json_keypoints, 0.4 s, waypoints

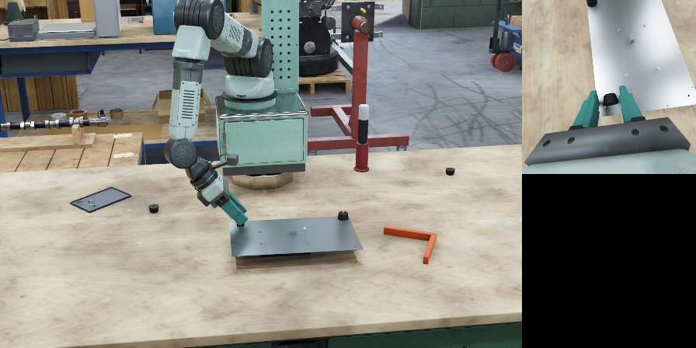R 404 -95 71, 1 62 -78, 100 -2 0, 38. Camera 2013 -197 838, -92 9 -38, 10 99 -2
{"arm": {"points": [402.1, -169.6, 165.1, 374.7, -94.5, 71.0, 432.6, -95.5, 71.2]}}

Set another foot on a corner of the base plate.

{"arm": {"points": [402.9, -117.0, 185.8, 374.3, -89.9, 68.8, 432.3, -91.0, 68.7]}}
